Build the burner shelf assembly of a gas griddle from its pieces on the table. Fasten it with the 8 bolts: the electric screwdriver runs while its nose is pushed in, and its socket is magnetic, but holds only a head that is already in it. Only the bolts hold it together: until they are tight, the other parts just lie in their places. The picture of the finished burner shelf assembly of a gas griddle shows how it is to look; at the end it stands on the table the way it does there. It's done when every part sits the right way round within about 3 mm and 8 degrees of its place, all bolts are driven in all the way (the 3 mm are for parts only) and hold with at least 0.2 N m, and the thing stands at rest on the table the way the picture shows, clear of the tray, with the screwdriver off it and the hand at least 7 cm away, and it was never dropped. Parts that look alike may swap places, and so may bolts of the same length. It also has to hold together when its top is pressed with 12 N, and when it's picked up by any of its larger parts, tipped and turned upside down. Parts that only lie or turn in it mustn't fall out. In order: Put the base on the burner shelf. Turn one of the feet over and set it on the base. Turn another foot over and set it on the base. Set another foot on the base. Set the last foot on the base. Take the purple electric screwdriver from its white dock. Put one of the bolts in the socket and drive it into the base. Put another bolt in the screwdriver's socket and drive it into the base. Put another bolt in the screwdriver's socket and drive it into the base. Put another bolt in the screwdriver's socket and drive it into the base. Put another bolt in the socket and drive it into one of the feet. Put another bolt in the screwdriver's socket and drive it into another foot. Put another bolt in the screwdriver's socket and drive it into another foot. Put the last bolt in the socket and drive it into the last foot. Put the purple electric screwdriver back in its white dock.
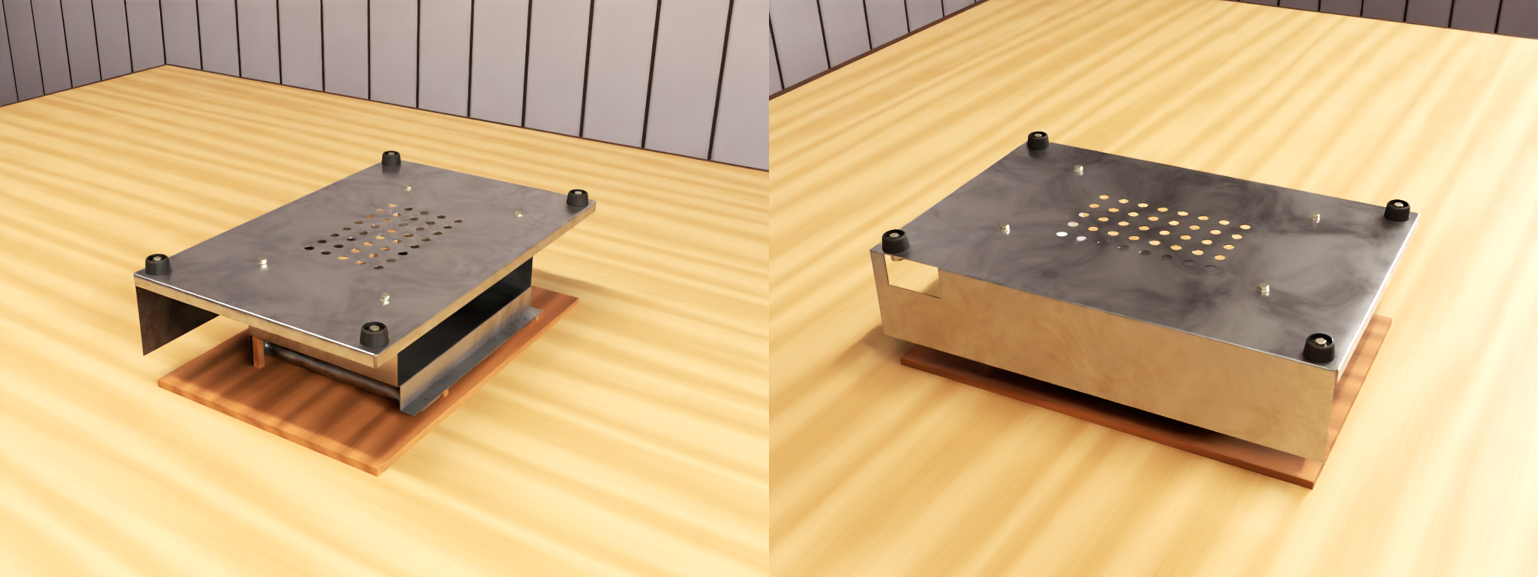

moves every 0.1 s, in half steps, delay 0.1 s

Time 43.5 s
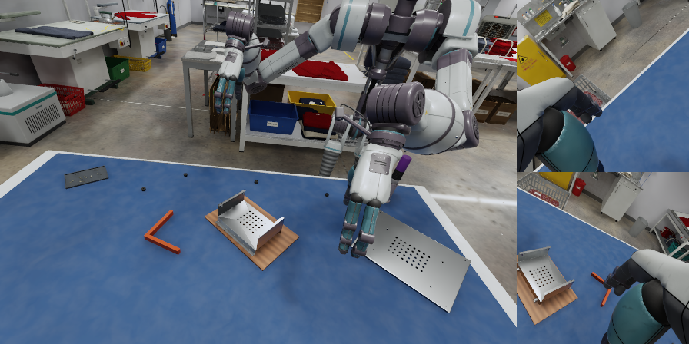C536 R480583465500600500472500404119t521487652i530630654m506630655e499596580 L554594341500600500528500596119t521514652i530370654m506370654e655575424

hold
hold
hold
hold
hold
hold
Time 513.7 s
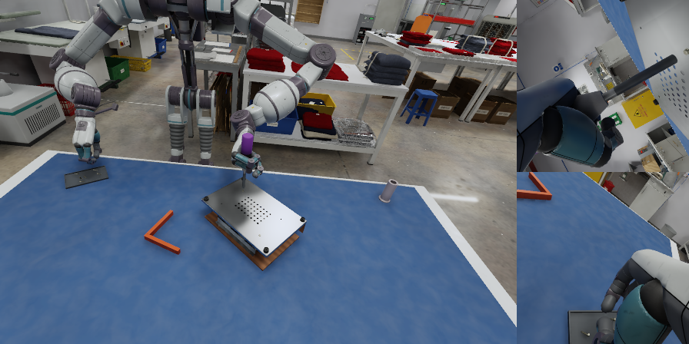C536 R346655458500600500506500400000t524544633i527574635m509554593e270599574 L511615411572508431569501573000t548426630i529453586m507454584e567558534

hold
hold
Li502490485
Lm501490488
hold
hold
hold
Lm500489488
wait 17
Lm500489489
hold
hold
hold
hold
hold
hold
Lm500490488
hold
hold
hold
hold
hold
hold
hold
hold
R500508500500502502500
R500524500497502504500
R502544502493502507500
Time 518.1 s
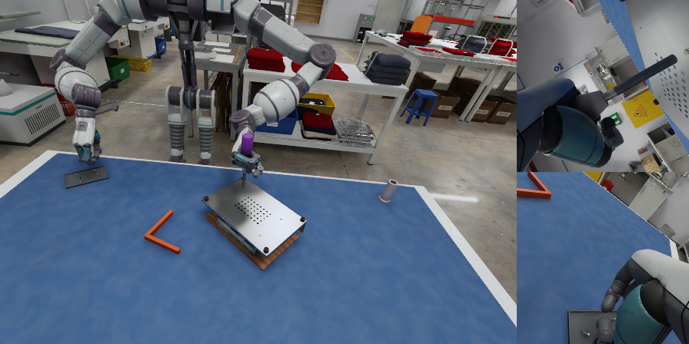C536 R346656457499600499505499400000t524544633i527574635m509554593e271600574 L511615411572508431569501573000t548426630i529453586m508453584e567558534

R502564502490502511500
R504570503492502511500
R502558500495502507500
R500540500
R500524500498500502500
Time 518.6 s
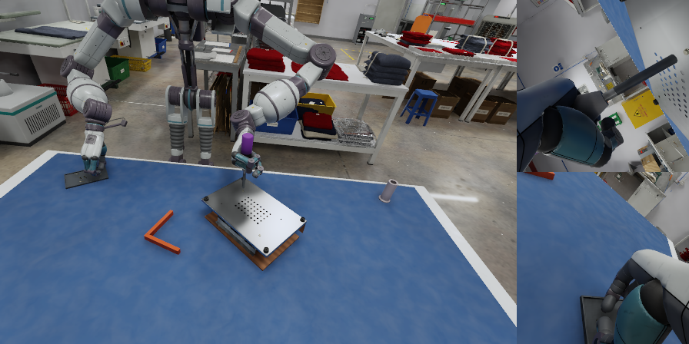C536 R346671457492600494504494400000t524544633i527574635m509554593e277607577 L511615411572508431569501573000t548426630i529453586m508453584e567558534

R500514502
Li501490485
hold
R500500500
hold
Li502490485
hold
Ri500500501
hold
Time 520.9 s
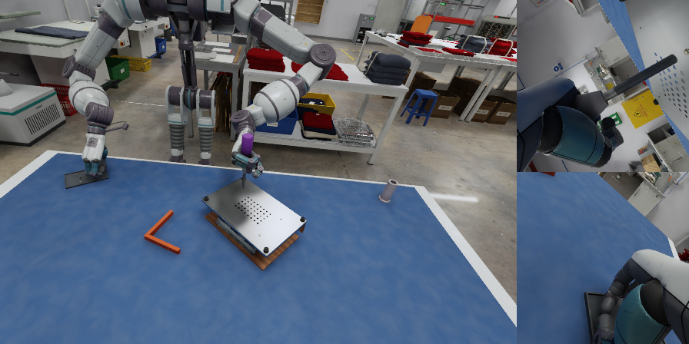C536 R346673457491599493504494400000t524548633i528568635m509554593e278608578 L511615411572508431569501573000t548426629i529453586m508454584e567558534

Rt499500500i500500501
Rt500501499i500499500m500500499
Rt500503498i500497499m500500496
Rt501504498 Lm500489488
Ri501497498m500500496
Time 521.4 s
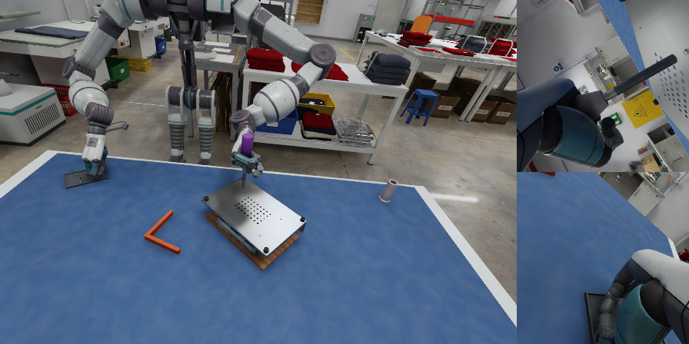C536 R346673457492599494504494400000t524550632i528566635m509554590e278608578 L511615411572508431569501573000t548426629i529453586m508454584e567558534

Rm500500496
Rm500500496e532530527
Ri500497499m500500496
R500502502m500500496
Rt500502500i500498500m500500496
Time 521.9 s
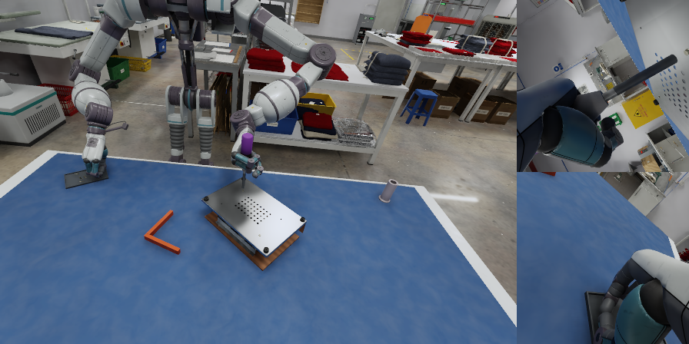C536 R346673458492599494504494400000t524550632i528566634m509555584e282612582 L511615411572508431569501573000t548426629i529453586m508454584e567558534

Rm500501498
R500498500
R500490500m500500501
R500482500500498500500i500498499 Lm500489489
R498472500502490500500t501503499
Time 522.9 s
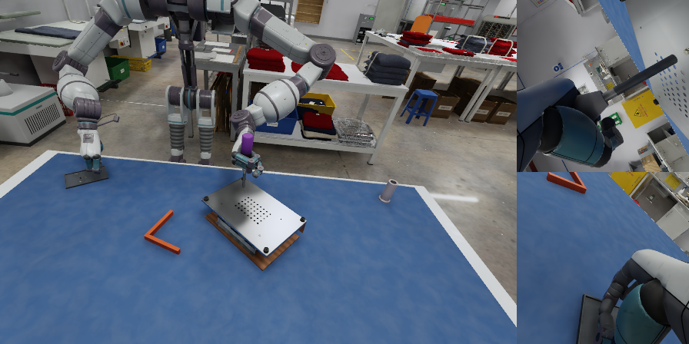C536 R345668457492600497534499406000t524550633i528565635m509555583e272601575 L511615411572508431569501573000t548426629i529453586m508453584e567558534

R492498497505440495500 Lm500490488
R494498497503440494500
R493500495503440494500
R493500495505440495500
R493500495505442495500
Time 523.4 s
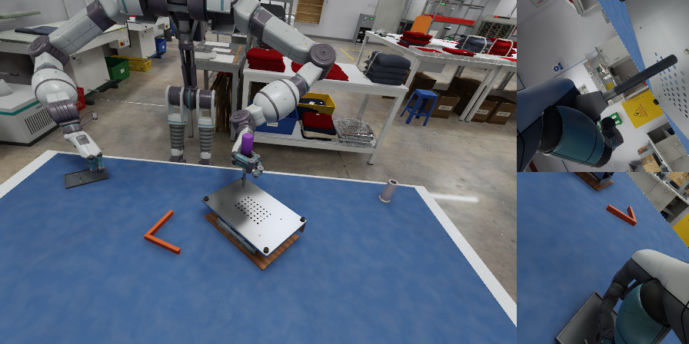C536 R344668456496600497578501437000t524550633i528565635m509555583e261585563 L511615411572508431569501573000t548426629i529453586m507453584e567558534

R494502497505442495500
R496510497505446497500
R498514498505458497500
R500520498504476499500
R498520500
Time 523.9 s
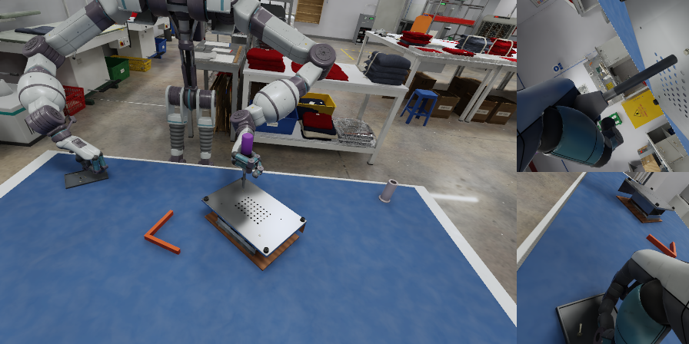C536 R343670456500600499597500474000t524550633i528565635m509555583e263583552 L511615411572508431569501573000t548426629i529453586m507453584e567558534

R500516500
R500510502
hold
R500502500
Ri500498499
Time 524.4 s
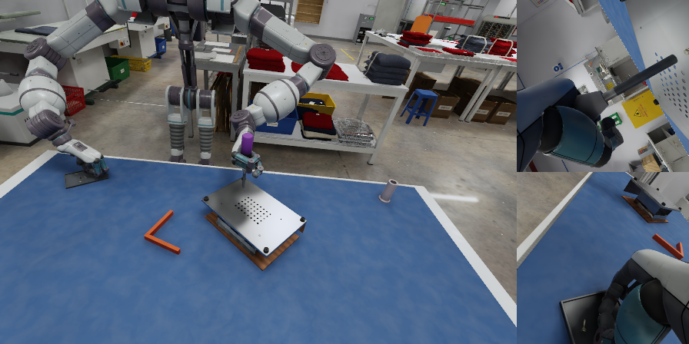C536 R343673456500600500598500478000t524550633i528565635m509555583e265585551 L511615411572508431569501573000t548426629i529453586m507453584e567558534

hold
hold
L500498500
Rt500501500i500499500
Rt500499500i500501500
hold
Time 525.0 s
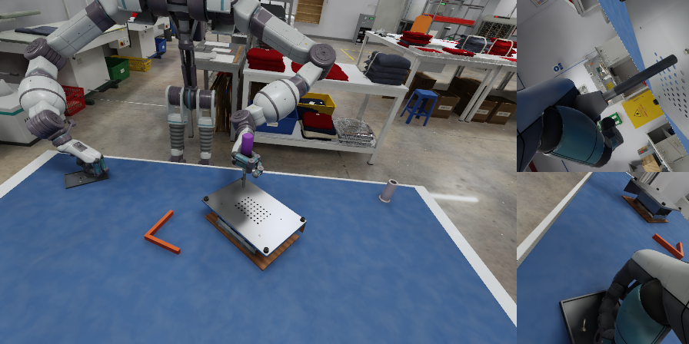C536 R343673456500600500598500478000t524550633i528565635m509555583e265585551 L511615411572508431569501573000t548426629i529453586m507453584e567558534

Rt500499500
Rt500498500i500502500
Rt500497500i500503500
Rt500494500i499508500m500500502
Rt500496500i498509501m500499506
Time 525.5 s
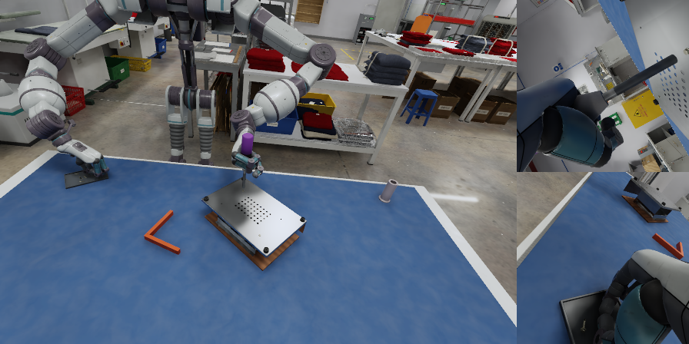C536 R343673456500600500598500478000t524548633i528566635m509555583e265585551 L511615411572508431569501573000t548426629i529453586m507453584e567558534

Ri498508501m500500507 Li502490485
Rm500500506
Ri499503501m500500504 Lm501490487
hold
Ri499501501m500500502
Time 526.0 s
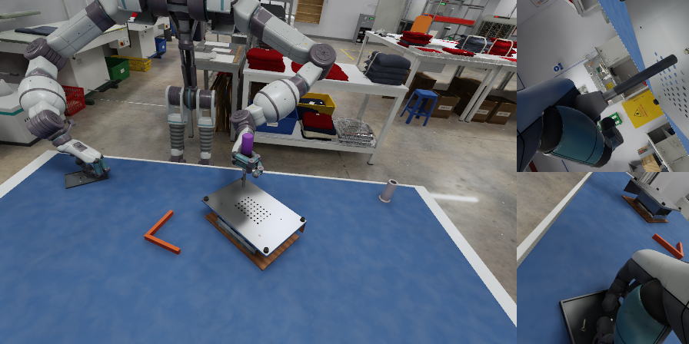C536 R343673456500600500598500478001t524543633i526576635m509554591e265585551 L511615411572508431569501573000t548426630i529453586m508454584e567558534

Ri499500501
hold
Ri499499501
Lm500489488
hold
Ri499499501
hold
Ri500499501
Ri500499500
hold
Ri500499500
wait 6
Ri499501501
Lm500489489
hold
hold
R500494500
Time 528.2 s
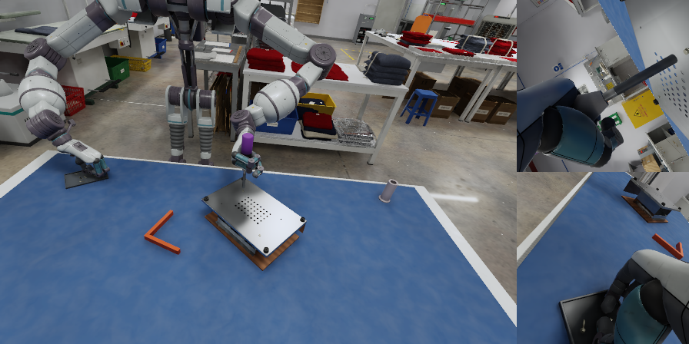C536 R343673456500600500598500478000t524544633i527573635m509554593e265585551 L511615411572508431569501573000t548426629i529453586m508453584e567558534

R500484500
R500468500500508500500
R500458500500518500500i500500499
R500464502500534500500
R500480502500550500500
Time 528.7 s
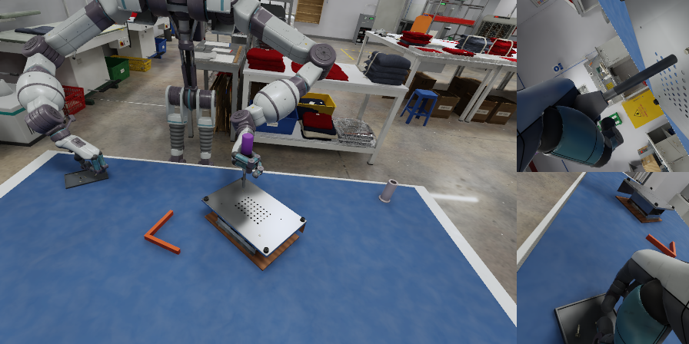C536 R343667455500600500596500472000t524544633i527574636m509554593e263582552 L511615410572508431569501573000t548426629i529453586m508453584e567558534

R500490502498558500500 Lm500490488
R500494502498560500500
R500492502498560500500
R502492502498560500500
R502492502498560500500
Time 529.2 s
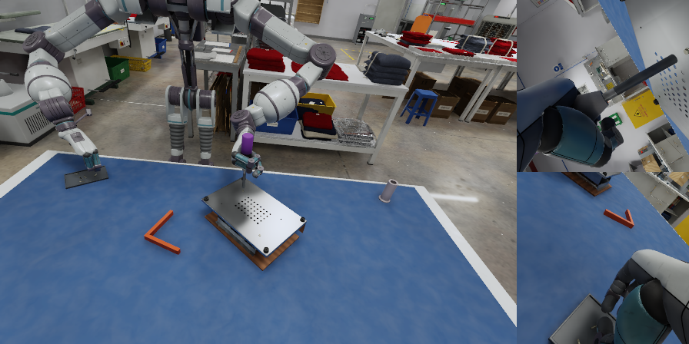C536 R343664456499600500575501434000t524544633i527573635m509554593e259581561 L511615411572508431569501573000t548426629i529453586m508453584e567558535

R502494502498560500500
R500494502498560502500
R500494502500560502500
R500494502500560502500
R500494500500560502500
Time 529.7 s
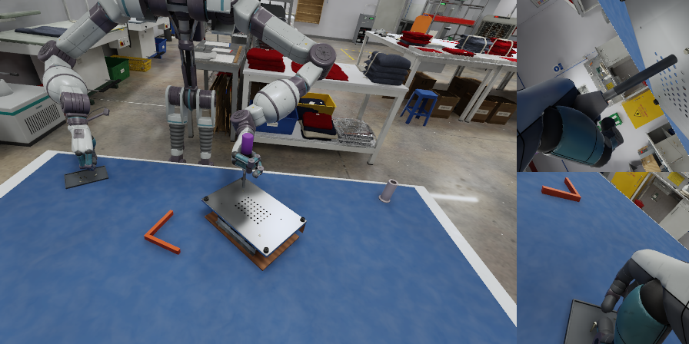C536 R343662456500600500525500403000t524544633i527573635m509554593e265592571 L511615411572508431569501573000t548426629i529453586m508453584e567558535

R502494500499560504500 Li501490485
R502494502499560504500
R502492502499562504500
R502494502499562504500
R502494502502560502500
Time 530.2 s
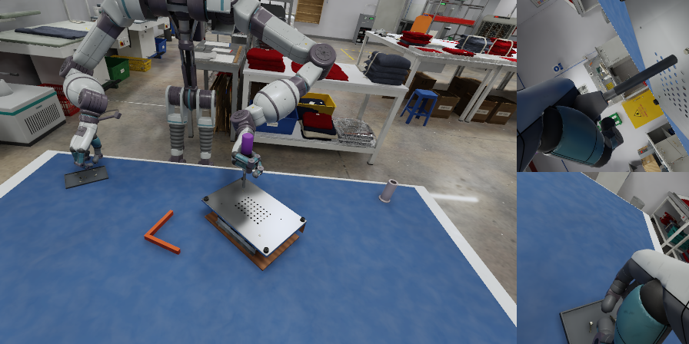C536 R343660456501600500471500404000t524544633i527573635m509554593e280609575 L511615411572508431569501573000t548426629i529453586m507453584e567558534

R502494502502560502500
R500494502501560504500e579548473
R502496502501560504500
R502494500502560502500
R502494502502560502500
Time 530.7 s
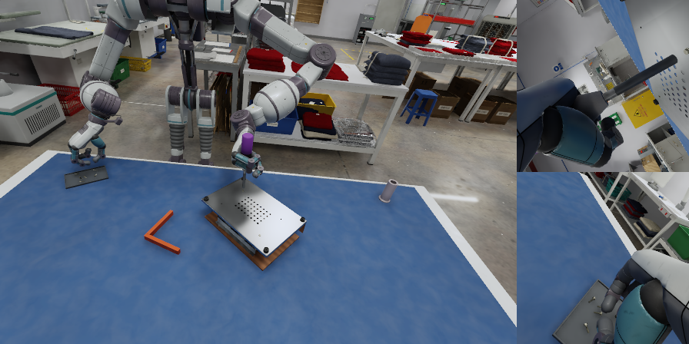C536 R343658457500600499426500433000t524544633i527574635m509554593e300622571 L511615411572508431569501573000t548426629i529453586m507453584e567558534

R502494502504558503500e576528461 Li502490485
R502494502504554503500e582528465
R502492498502546502500e621540485
R504496503502536502500e651546506
R503498505502528502500e645534507
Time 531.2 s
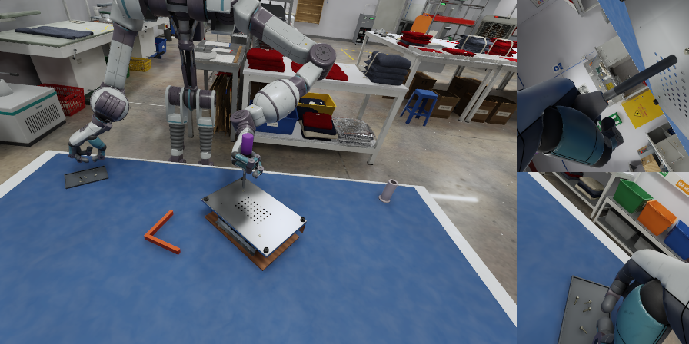C536 R343656457501600499404500472000t524544633i527574635m509554593e323632565 L511615410572508431569501573000t548426629i529453586m507453584e567558534

R503500507501526504500e623520502
R501500504501526504500e612512494
R502500502502526502500e600506490
R502502502502518502500
Re527498496
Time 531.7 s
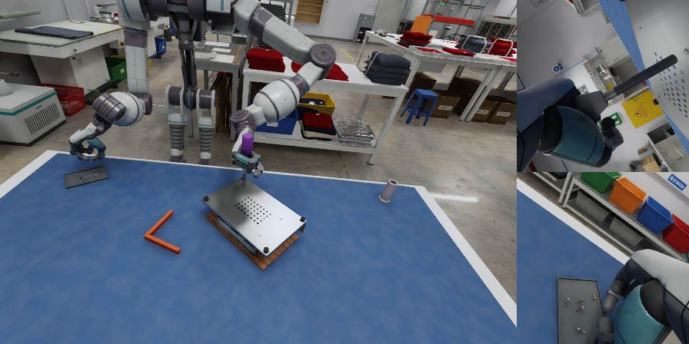C536 R343655458500600500400500500000t524544633i527574635m509554593e355637566 L511615411572508431569501573000t548426629i529453586m507453584e567558534

hold
hold
hold
hold
hold
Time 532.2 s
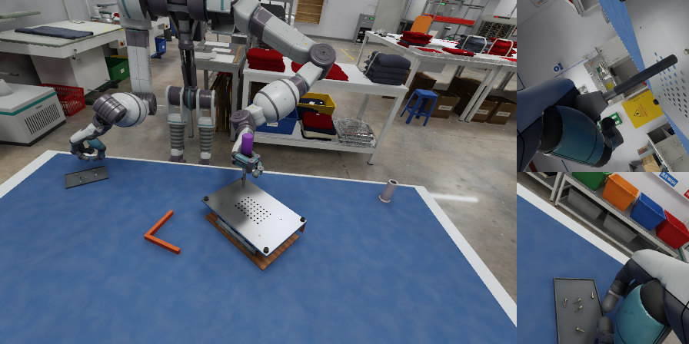C536 R343655458499600500400499503000t524544633i527574635m509554593e358637565 L511615411572508431569501573000t548426629i529453586m507453584e567558535

hold
hold
hold
Lm501490487
hold
hold
hold
hold
hold
Lm500489488
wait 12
Li502490486m500489489
hold
hold
hold
hold
Li502490485
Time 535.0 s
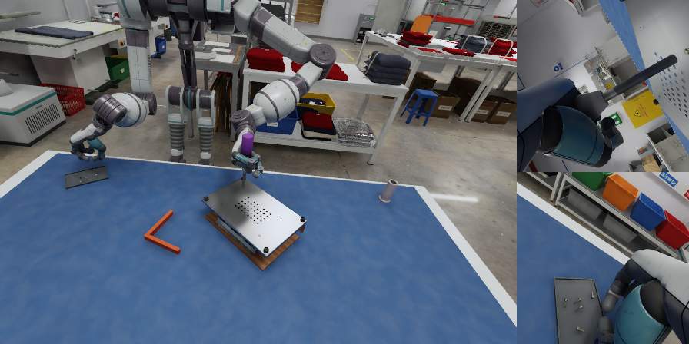C536 R343655458499600500400499503000t524544633i527574635m509554593e358637565 L511615411572508431569501573000t548426629i529453586m508453584e567558535

hold
Lm500490488
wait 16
Li502491485
hold
Lm500490487
hold
hold
hold
hold
Li501490485
hold
hold
Lm500489488
hold
hold
hold
hold
hold
Li502491484
hold
Lm501489488
hold
hold
hold
hold
hold
hold
hold
hold
Li502490485
Lm500489489
hold
hold
hold
hold
hold
hold
hold
hold
Lm500490488
hold
hold
hold
hold
hold
hold
hold
hold
hold
Li501490485
hold
hold
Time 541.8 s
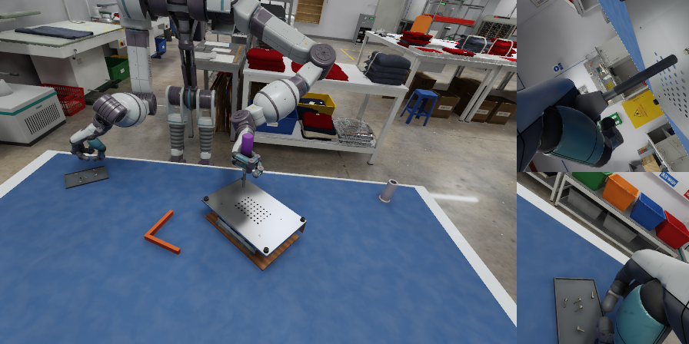C536 R343655458499600500400499503000t524544633i527574635m509554593e358637565 L511615411572508431569501573000t548426629i529453586m508453584e567558535

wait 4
Li502490485
hold
hold
R500504500500498500500
R498518500496494501500
R498538502491486505500
R495558503489480506500
R495564503487480506500
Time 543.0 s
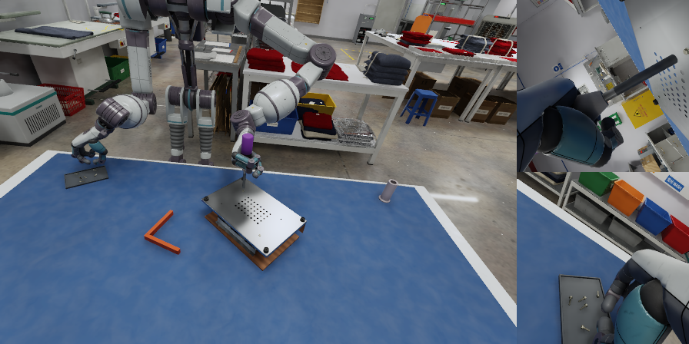C536 R343660457497600497400497496000t524544633i527574635m509554593e357638569 L511615410572508431569501573000t548426629i529453586m508453584e567558535

R498560502489486504500e477504545
R500546500493492503500
R500530498
R502518500
hold
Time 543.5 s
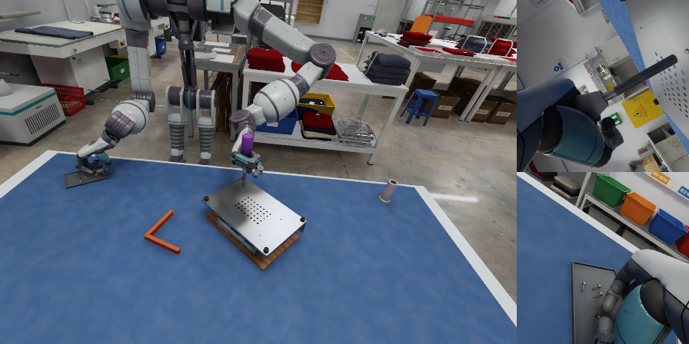C536 R342672457495599491401494488000t524544633i527574635m509554593e353639578 L511615410572508431569501573000t548426629i529453586m508453584e567558535

hold
hold
hold
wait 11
R500502500 Li502490485
R500504500
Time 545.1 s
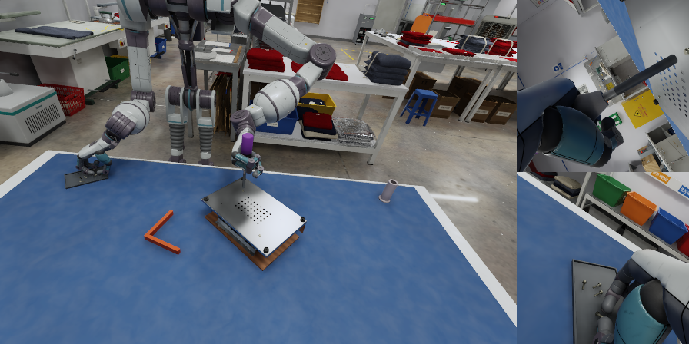C536 R342673457495599491401494488000t524544633i527574635m509554593e353639579 L511615411572508431569501573000t548426629i529453586m508453584e567558535

Rt500501500i500499500
Rt500504500i500496500
Ri500495500
Rt500504500i501495500
Rt500504500i501495500
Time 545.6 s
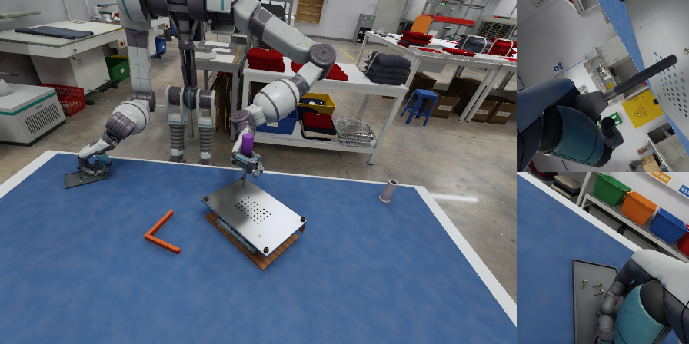C536 R343673457495599491401494488000t524547633i527570635m509554593e353639579 L511615411572508431569501573000t548426629i529453586m508453584e567558535

hold
R498504500t500504500
Rt500501499i500498499m500500499
Rt501503498i501495498m500500496
R500502500
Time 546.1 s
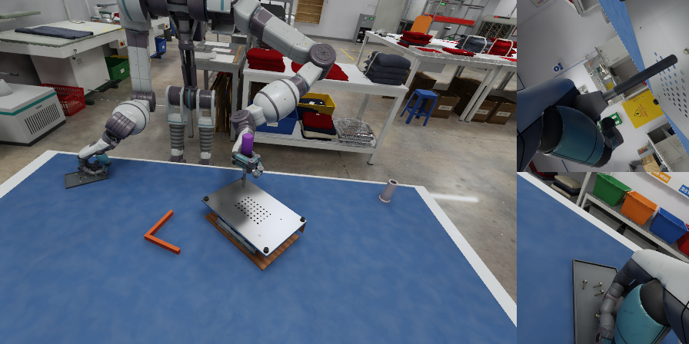C536 R342673457495599491401494488000t524550633i528566636m509554592e353639578 L511615411572508431569501573000t548426629i529453586m508453584e567558535

Ri500497499m500500496
Rm500500496
Rm500500496
Rm500500496e593502512
hold
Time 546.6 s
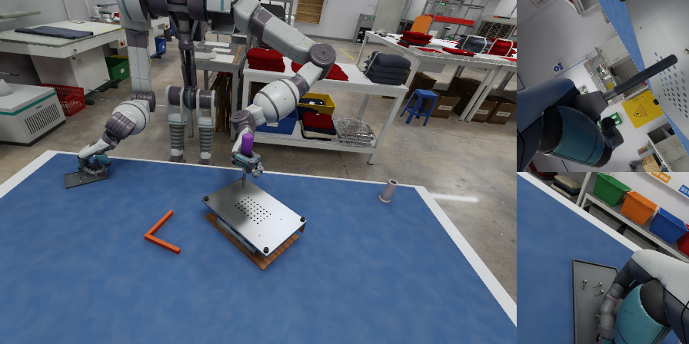C536 R342673457495599491401494488000t524549633i528565635m509554585e353639578 L511615411572508431569501573000t548426629i529453586m508453584e567558534

hold
hold
hold
R496502501
hold
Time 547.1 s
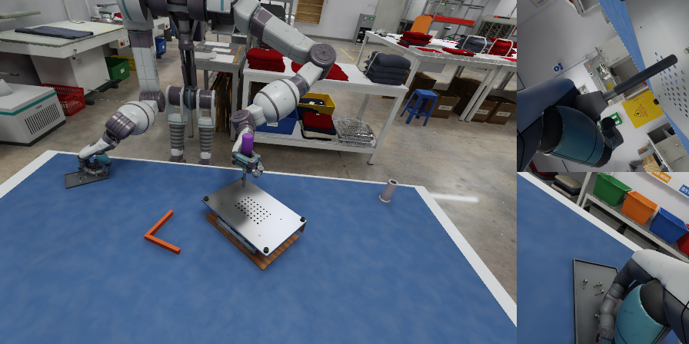C536 R343673457495599491401494488000t524549633i528565635m509554583e365639580 L511615411572508431569501573000t548426629i529453586m508453584e567558534

hold
hold
hold
hold
Lm501490487
